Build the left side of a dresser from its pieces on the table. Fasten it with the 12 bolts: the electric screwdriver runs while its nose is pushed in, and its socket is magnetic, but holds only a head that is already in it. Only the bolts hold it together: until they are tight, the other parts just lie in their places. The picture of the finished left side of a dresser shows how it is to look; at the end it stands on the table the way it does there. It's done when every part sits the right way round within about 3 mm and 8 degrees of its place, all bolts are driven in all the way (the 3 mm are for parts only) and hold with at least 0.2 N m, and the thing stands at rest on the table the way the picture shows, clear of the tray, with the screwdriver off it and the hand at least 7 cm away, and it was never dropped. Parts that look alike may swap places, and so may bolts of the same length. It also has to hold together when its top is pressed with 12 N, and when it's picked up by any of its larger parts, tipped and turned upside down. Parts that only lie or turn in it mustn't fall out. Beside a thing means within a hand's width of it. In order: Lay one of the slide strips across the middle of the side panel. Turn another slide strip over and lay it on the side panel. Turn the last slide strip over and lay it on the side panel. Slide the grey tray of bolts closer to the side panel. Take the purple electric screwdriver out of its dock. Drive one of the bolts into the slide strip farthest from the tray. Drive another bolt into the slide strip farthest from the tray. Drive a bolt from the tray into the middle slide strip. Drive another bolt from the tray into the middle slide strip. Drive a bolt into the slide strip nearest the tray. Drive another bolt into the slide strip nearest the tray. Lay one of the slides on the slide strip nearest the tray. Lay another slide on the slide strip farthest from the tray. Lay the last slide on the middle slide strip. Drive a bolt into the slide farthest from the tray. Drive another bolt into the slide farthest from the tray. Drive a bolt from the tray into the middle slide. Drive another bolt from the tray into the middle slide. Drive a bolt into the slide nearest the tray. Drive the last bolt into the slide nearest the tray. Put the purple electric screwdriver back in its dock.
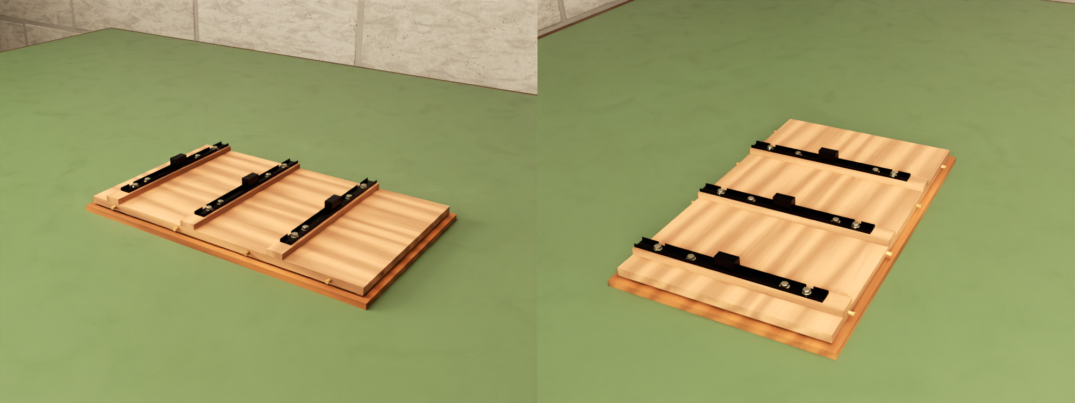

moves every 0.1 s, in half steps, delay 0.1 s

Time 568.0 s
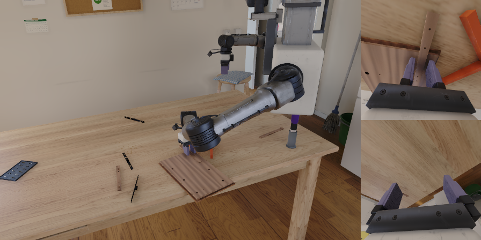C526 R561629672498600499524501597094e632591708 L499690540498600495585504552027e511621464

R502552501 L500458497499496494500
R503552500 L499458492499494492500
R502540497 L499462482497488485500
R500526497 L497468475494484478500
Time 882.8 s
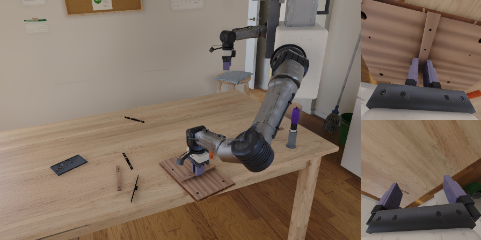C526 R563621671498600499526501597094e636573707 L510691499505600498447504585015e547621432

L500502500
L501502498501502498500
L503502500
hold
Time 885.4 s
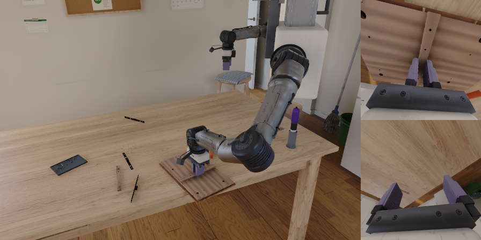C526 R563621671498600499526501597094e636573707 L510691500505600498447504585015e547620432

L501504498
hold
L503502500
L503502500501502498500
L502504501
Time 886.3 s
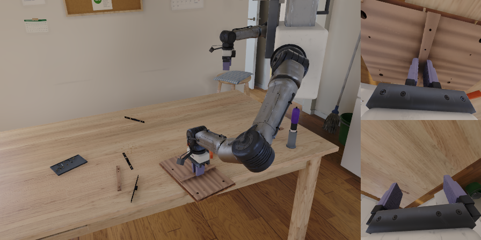C526 R564621671498600499526501597094e636573707 L510691499504600498447504585015e547621432

hold
L498506499501502498500
hold
L498506499501500498500
hold
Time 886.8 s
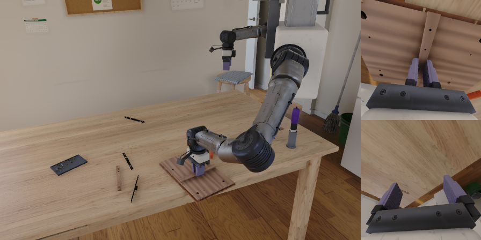C526 R564621671498600499526501597094e636573707 L510691499504600498448504585015e547621432

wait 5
L499506502
L499508502
hold
L499510502
L500512500
L499500502500500500500
L499498502501500498500
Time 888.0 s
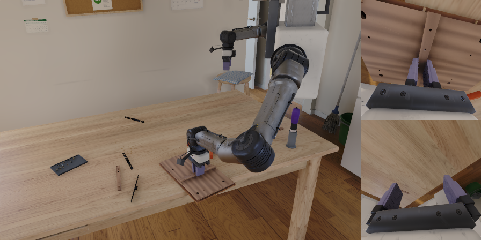C526 R563621671498600499526501597094e636573707 L510692499504600498447504585015e547621432

hold
hold
hold
hold
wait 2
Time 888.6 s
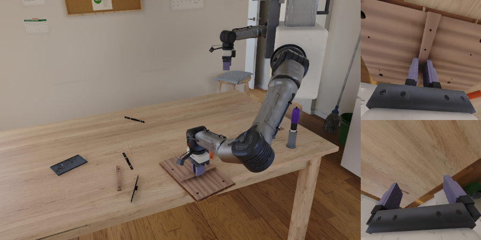C526 R564621671498600499526501597094e636573707 L510691500504600498448504585015e547621432

hold
L500496500
L500490500
L500486500
L501484498
L501482498
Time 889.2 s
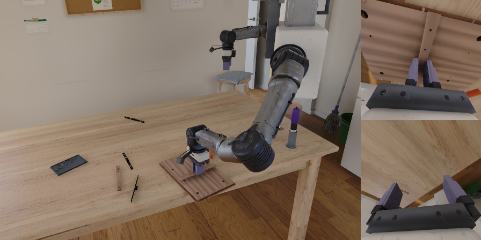C526 R563621671498600499526501597094e636573707 L510689500504600498448503585015e547620432

L498482499
L499488502
L499494502
hold
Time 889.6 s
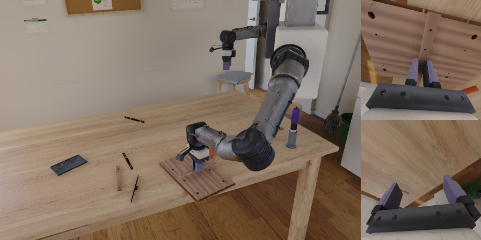C526 R563621671498600499526501597094e636573707 L510686500504600498447504585015e547619431

hold
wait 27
L500502500
L499504502501498498500
L502508501
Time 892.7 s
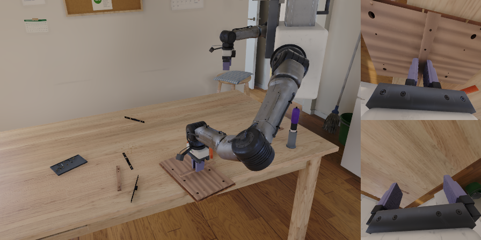C526 R563621671498600499526501597094e636573707 L510686500504600498447504585015e547619431

L503508500
L503510500
L503510500501500498500
L502510501
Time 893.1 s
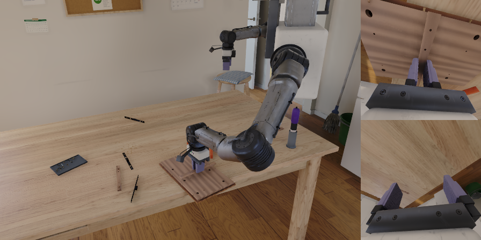C526 R563621671498600499526501597094e636573707 L511688500505600499447504585015e547620432

L500512500
L501512498
L501510498
L501508498
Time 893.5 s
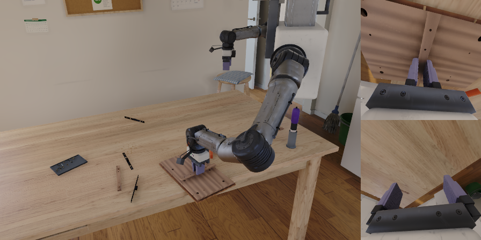C526 R563621671498600499526501597094e636573707 L511691500506600499447504585015e548620432

L500508500
L500506500501500498500
L500500500501500498500
hold
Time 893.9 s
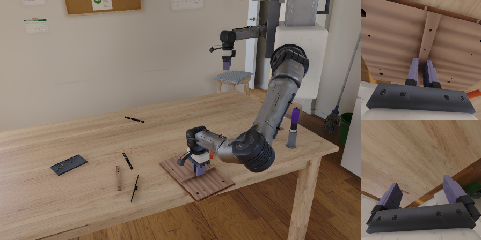C526 R563621671498600499526501597094e636573707 L511691500506600499447504585015e548621432

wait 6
L500502500
L500504500
L501504498
L501504498500498497500
L504504498
L503504500501500498500
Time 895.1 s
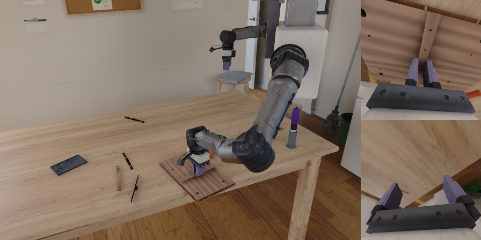C526 R563621671498600499526501597094e636573707 L511691500506600499446504584015e548621432

L504504501501502498500
L502504501
L500502503
hold
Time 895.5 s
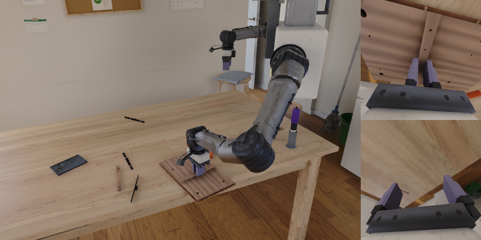C526 R563621671498600499526501597094e636573707 L511691499506600499447504585015e548621432

L499502502501498498500
L500504500
L503504500501502498500
L503504500501504498500
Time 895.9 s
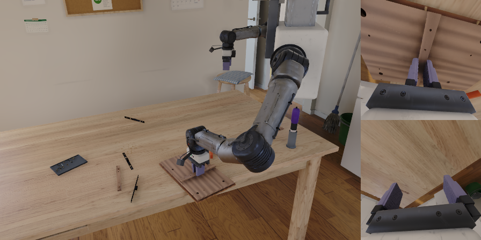C526 R563621671498600499526501597094e636573707 L511691500506600499446504584015e548621432

hold
L502504501501500498500
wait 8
L502506501
L502510501
L502512501
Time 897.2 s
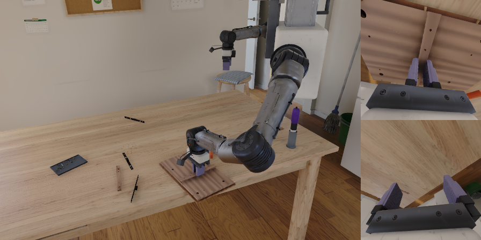C526 R563621671498600499526501597094e636573707 L511692499505600499447504585015e548621432

L502512501
L500500500500500500500
L500498500501500498500
hold
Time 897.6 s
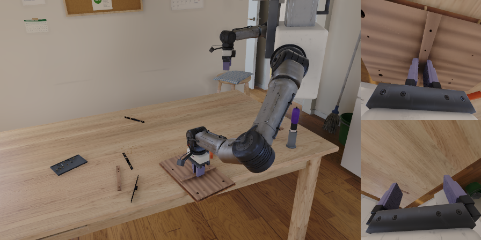C526 R563621671498600499526501597094e636573707 L511692499505600499447504585015e548621432

hold
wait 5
L502500501501500498500
L499502502
hold
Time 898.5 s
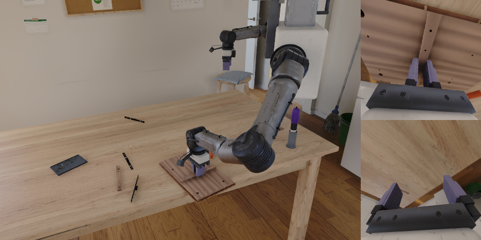C526 R563621671498600499526501597094e636573707 L511692500506600499447504585015e548621432

L500502500500498500500
hold
L503502500
L502502501500500500500
L503502502
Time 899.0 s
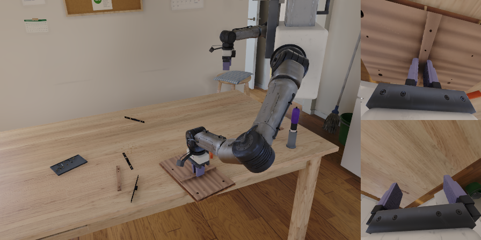C526 R563621671498600499526501597094e636573707 L511692500506600500447504585015e548621432

L500502503
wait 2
L499500502500498500500
L500500500
L500502500500500500500
hold
L502502501
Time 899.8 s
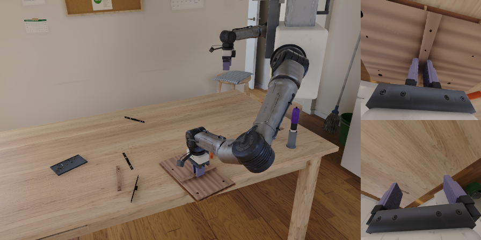C526 R563621671498600499526501597094e636573707 L511692500507600499447504585015e548622433

hold
L500500503
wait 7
L502502501
L502504501
L502508501
L502510501
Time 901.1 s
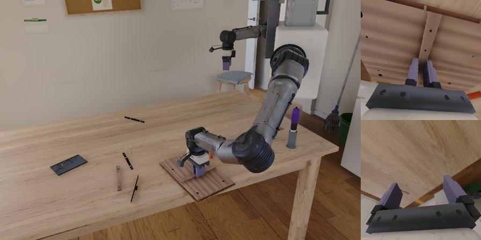C526 R563621671498600499526501597094e636573707 L511693500507600500447504585015e548622433

L502500501
hold
hold
hold
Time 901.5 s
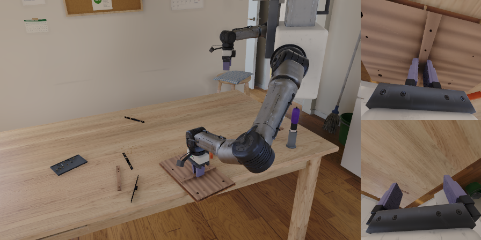C526 R563621671498600499526501597094e636573707 L511693500506600499447504585015e548622433

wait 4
L502498501
L503494500
L501488498
L500486500
L498484499
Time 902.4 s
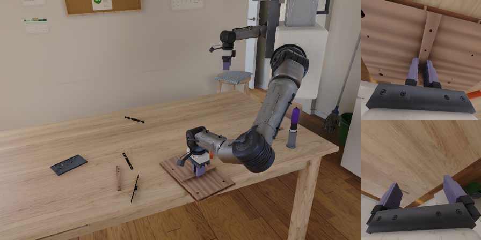C526 R563621671498600499526501597094e636573707 L511691500506600499447504585015e548621432

L498484499
L498484499
L500486500
L500488500
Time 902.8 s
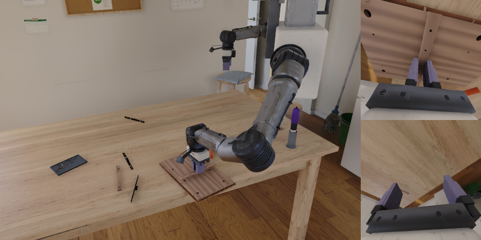C526 R563621671498600499526501597094e636573707 L511688500506600499447504585015e548619431

L500492500
hold
hold
hold
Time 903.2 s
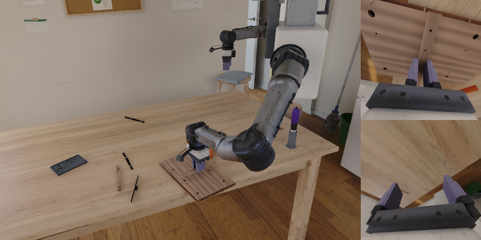C526 R563621671498600499526501597094e636573707 L511686500506600499447504585015e547619431

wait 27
L500502500
L500508500
L499512502
L499512502
L499510502
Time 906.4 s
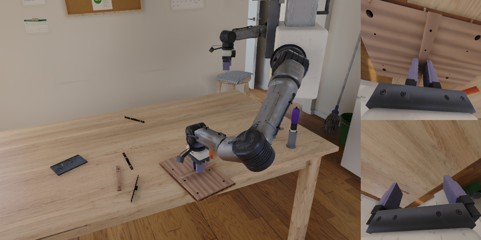C526 R563621671498600499526501597094e636573707 L511688500507600499447504585015e547620432

L500510500
L500510500
L500510500
L500510500
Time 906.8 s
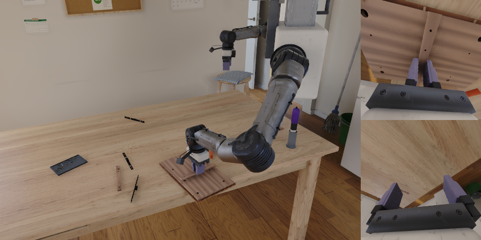C526 R563621671498600499526501597094e636573707 L511690500507600499447504585015e548621432

L500508500
L500500500
hold
hold
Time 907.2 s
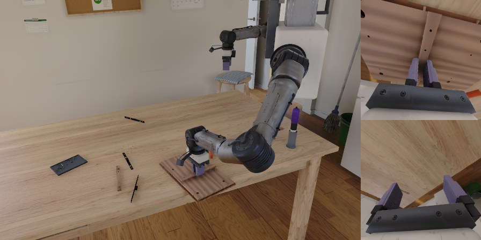C526 R563621671498600499526501597094e636573707 L511691500507600499447504585015e548621432

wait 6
L500502500
L498504499
L500502497
L501502498499498502500
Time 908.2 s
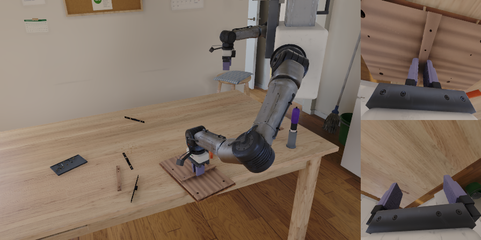C526 R563621671498600499526501597094e636573707 L511691500507600500447504585015e548621432

L501502498499500502500
L502502501
L502502501500502500500
L502502504500502500500
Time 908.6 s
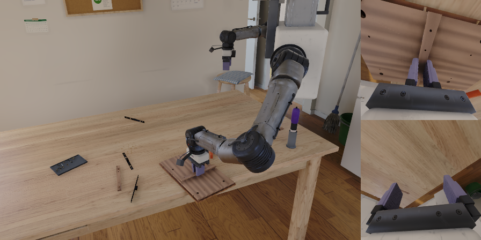C526 R563621671498600499526501597094e636573707 L511691500507600499447504585015e548621432

L500502503
L499500502500498500500
L498500499
L498500499
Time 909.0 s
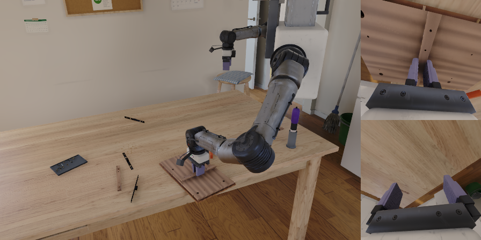C526 R563621671498600499526501597094e636573707 L511692500507600499447504585015e548621433

hold
L501500498500502500500
hold
L500500500500500500500
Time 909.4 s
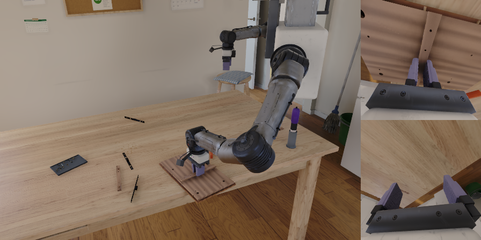C526 R563621671498600499526501597094e636573707 L511692500507600499447504585015e548621432

L500500500
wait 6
L500502500
L500504500
L500506500
L500508500
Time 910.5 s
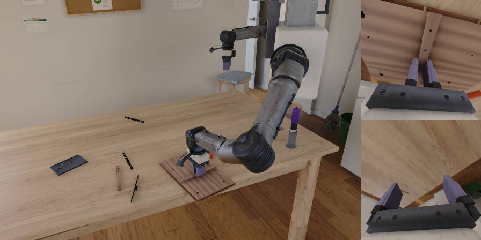C526 R563621671498600499526501597094e636573707 L511692500507600499447504585015e548622432

L500508500
L500506500
L500500500
hold
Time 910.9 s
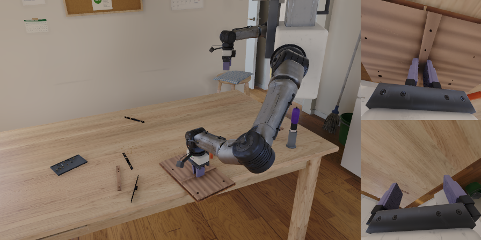C526 R563621671498600499526501597094e636573707 L511693500507600500447504585015e548622433

hold
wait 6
L500498500
hold
L500500500500500500515
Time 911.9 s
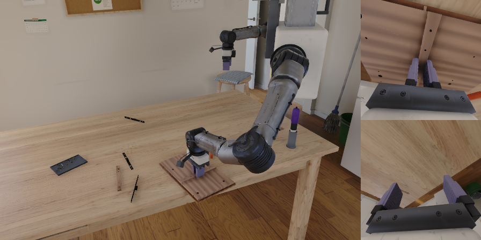C526 R563621671498600499526501597094e636573707 L511693500507600499447504585015e548622433

L500500500500500500509
hold
hold
L500500500500500500475
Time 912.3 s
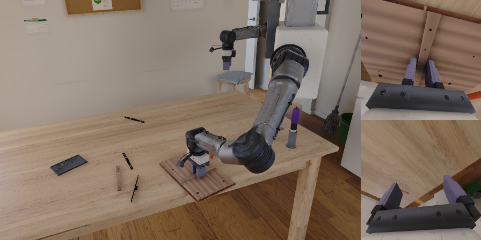C526 R563621671498600499526501597094e636573707 L511693500507600499447504585024e548622433

hold
hold
hold
hold
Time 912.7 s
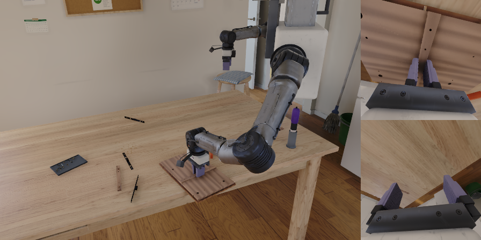C526 R563621671498600499526501597094e636573707 L511693500507600499447504585015e548622433

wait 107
L496500505
L491498511
L480498520
L464498530
L453500537
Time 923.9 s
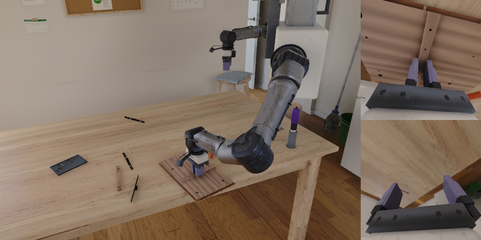C526 R564621671498600499526501597094e636573707 L508693502507600499447505585015e545624436

L447500542
L442500549
L441500553
L445500551
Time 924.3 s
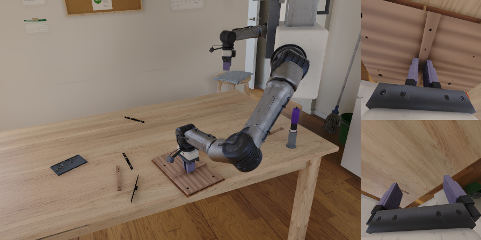C526 R564621671498600499526501597094e636573707 L498693510508600499447505585015e538629447

L450502545
L452502542
L461502533
L479502517
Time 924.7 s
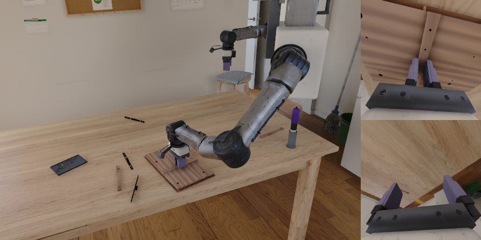C526 R563621671498600499526501597094e636573707 L488693519508600499447505585015e533632455

hold
hold
L493500502
hold
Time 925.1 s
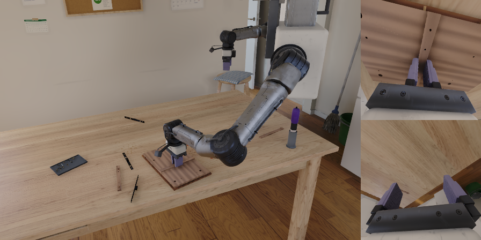C526 R564621671498600499526501597094e636573707 L487693520508600499447505585015e532632456

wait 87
L493500502500500503515
L493500502500500503512
hold
hold
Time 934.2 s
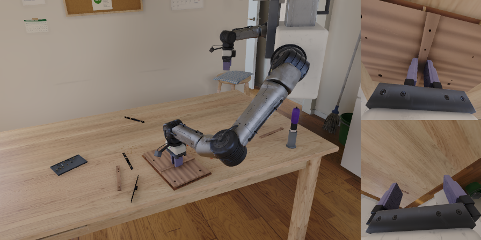C526 R563621671498600499526501597094e636573707 L486693520507600499447504585027e532632456

hold
hold
hold
L500494500
